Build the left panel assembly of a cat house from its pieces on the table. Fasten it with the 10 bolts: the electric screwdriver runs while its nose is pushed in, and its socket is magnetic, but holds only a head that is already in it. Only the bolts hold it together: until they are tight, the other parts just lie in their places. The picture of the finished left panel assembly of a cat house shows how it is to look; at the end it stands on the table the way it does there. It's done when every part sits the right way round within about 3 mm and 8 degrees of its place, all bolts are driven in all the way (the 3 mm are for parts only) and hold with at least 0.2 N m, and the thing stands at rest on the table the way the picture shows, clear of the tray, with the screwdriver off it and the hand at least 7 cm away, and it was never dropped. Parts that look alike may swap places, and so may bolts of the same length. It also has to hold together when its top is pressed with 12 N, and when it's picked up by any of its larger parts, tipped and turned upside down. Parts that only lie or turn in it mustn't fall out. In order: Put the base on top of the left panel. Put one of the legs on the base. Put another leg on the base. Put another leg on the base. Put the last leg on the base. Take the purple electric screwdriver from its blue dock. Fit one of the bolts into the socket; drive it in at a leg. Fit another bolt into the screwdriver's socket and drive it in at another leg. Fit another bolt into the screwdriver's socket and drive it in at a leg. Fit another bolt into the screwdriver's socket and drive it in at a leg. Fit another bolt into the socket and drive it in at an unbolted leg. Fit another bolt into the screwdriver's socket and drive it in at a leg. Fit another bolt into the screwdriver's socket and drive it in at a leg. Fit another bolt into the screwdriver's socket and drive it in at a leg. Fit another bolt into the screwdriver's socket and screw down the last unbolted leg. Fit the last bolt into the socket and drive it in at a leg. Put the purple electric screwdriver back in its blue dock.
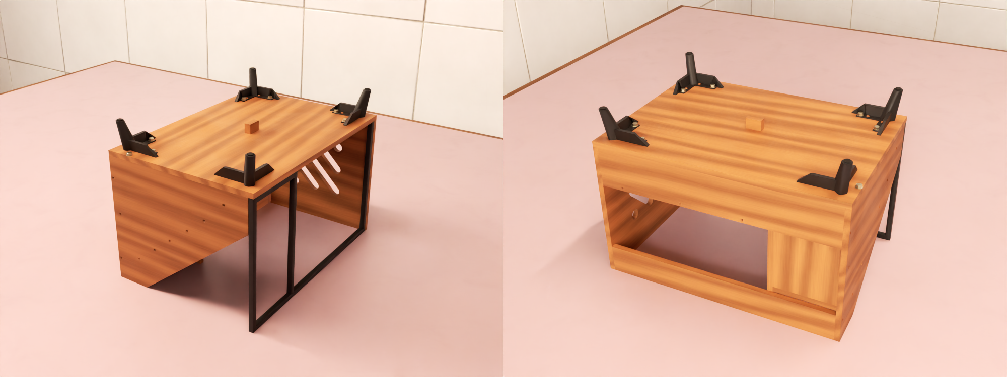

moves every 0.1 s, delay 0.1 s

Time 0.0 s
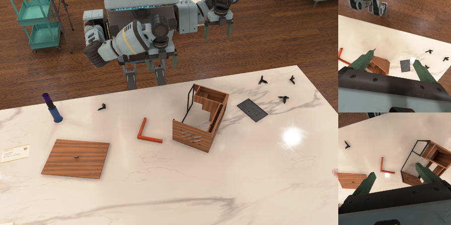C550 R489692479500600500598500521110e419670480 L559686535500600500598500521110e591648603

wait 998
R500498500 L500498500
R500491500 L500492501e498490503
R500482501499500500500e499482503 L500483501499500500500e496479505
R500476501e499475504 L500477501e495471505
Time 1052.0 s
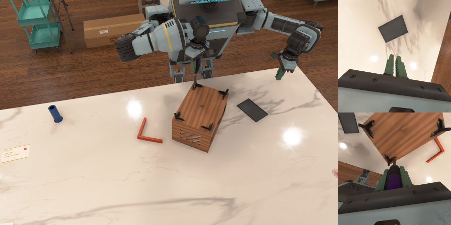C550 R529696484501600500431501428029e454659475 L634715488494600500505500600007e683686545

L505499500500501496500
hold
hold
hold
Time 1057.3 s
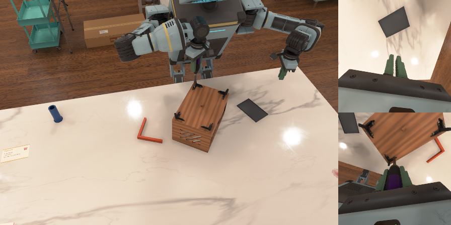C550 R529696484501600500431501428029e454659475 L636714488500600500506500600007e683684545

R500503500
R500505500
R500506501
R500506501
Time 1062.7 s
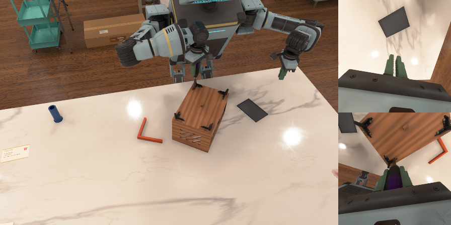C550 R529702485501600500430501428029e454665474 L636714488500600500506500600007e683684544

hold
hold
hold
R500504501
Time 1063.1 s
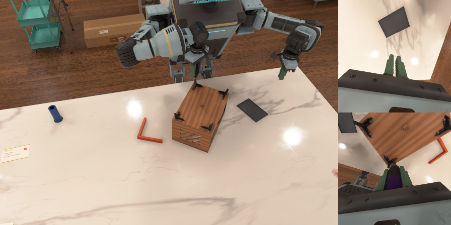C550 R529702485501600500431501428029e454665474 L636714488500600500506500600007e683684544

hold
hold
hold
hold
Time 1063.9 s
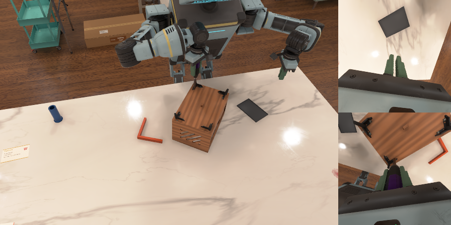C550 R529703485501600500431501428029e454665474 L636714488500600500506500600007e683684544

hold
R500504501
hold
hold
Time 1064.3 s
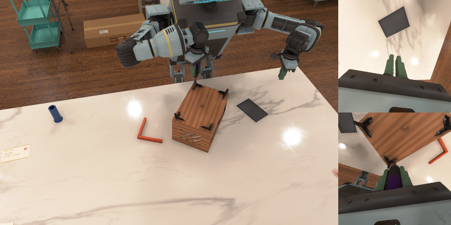C550 R529703485501600500430501428029e454665474 L636714488500600500506500600007e683684544

hold
hold
hold
R500504501
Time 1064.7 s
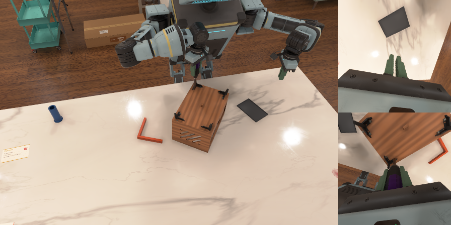C550 R529703485501600500430500428029e454665474 L636714488500600500506500600007e683684544

hold
hold
hold
R500504500
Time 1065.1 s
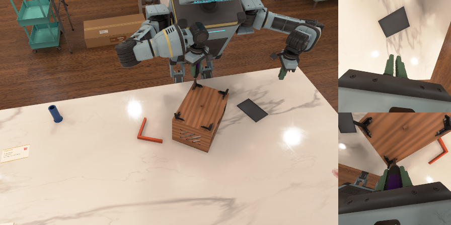C550 R529703485501600500430500428029e454665474 L636714488500600500506500600007e683684544

hold
hold
hold
hold
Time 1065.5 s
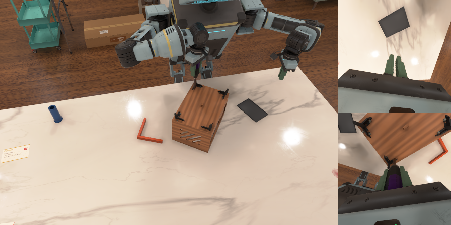C550 R529703485501600500431501428029e454666474 L636714488500600500506500600007e683684544

hold
hold
hold
hold
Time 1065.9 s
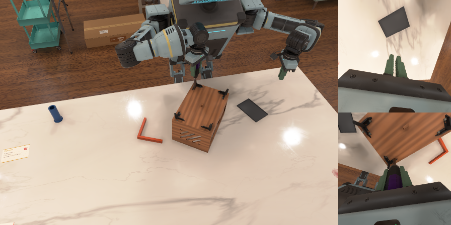C550 R529703485501600500431501428029e454666474 L636714488500600500506500600007e683684544

R500504501
hold
hold
hold
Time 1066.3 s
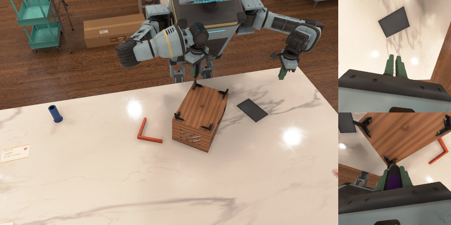C550 R529704485501600500430500428029e454666474 L636714488500600500506500600007e683684544

hold
hold
R500504500
hold
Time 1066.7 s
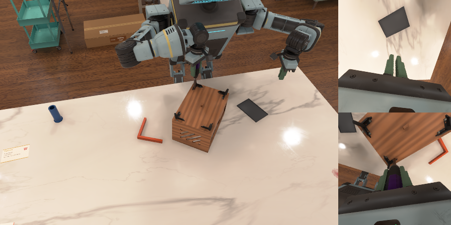C550 R529704485501600500431500428029e454666474 L636714488500600500506500600007e683684544

hold
hold
hold
hold
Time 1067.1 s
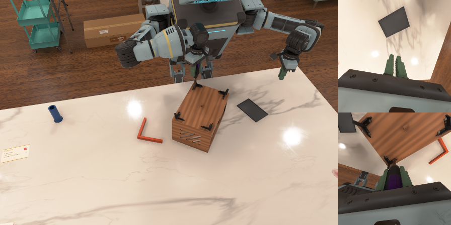C550 R529704485501600500430501428029e454666474 L636714488500600500506500600007e683684544

hold
hold
hold
hold
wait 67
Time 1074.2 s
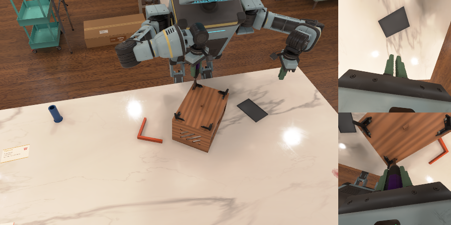C550 R529704485501600500430501428029e454666474 L636714488500600500506500600007e683684544

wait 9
R500503501
R500487500
R499465500e500472506
R500462500e499467508
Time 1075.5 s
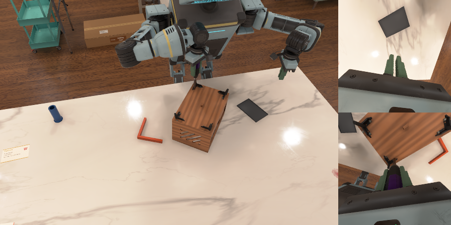C550 R529702485501600500431501428029e455665474 L636714488500600500506500600007e683684544

R500476500
R500489501
R501486500
R500487501e501490503
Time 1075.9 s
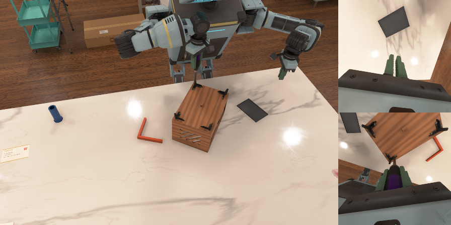C550 R529691485501600501431501428029e455656476 L636714488500600500506500600007e683684545

R500489502
R500493501e499491504
R500497500
hold
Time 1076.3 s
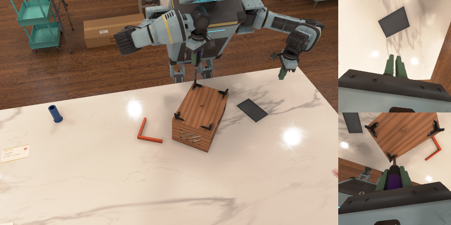C550 R529686485501600501431501428029e455652478 L636714488500600500506500600007e683684544

hold
hold
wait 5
B497497500
B488491500
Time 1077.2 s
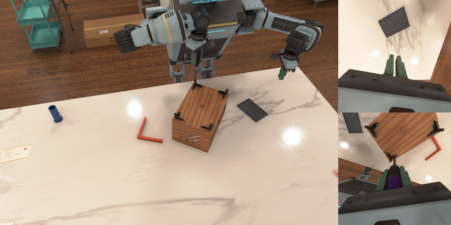C550 R529686485501600501431501428029e454652478 L636714488500600500506500600007e682684545

B476483500
B466476500
B460471501
B459470501
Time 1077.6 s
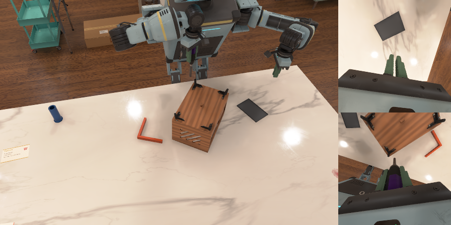C550 R521686492501600501431501428029e447652485 L629715495500600500506500600007e674684552

B462472500
B469477500
B479485500
B491494500
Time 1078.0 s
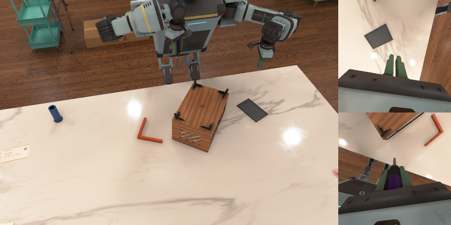C550 R504686508501600500431501428029e430652500 L612714510500600500506500600007e658684567

hold
hold
hold
hold
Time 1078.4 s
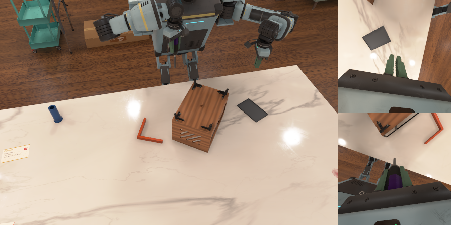C550 R505686508501600501431501428029e430652500 L612715510500600500506500600007e658684567

hold
hold
hold
hold
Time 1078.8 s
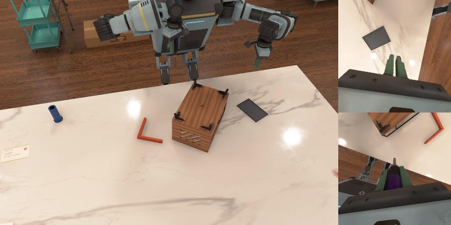C550 R504686508501600501431501428029e430652500 L612714511500600500506500600007e658684567

hold
hold
hold
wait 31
R497500499
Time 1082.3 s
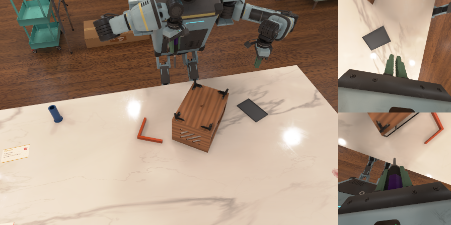C550 R504686508501600501431501428029e430652500 L611714511500600500506500600007e658684567

R491501498
R481502496
R471504493
R462505490
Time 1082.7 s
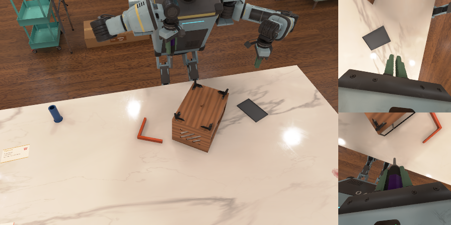C550 R499687507501600501431501428029e426653501 L612714511500600500506500600007e658684567

R455506489
R450505489
R450504490e459514528
R451503491
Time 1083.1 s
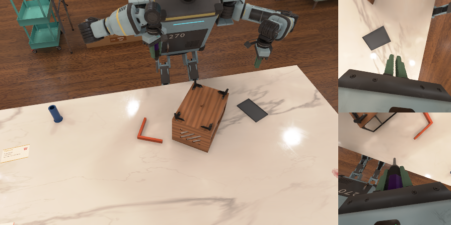C550 R479690502501600501431501428029e408660509 L611714511500600500506500600007e658684568

R451502490
R450503488
R451506487
R451507487e476511532
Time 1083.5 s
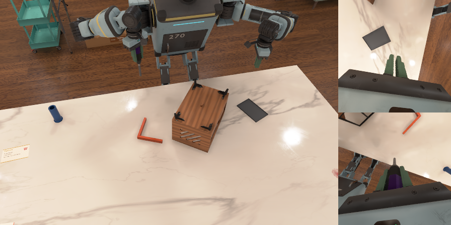C550 R457692497501600501431501428029e393667522 L611714511500600500506500600007e658684567

R452507487
R452507487
R451507488
R449506488500501501500
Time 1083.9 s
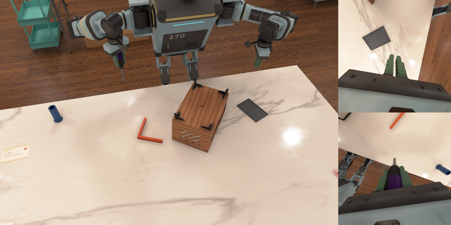C550 R434696491501600501431501428029e382673538 L611714511500600500506500600007e658685567

R449505487
R450506487
R452507488
R451507487
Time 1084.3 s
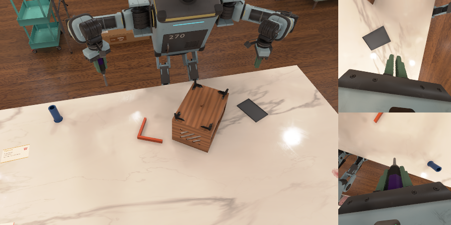C550 R414698486501600501430501428029e379676545 L611714511500600500506500600007e658685567

R450507486
R450508486
R450509487
R450508489
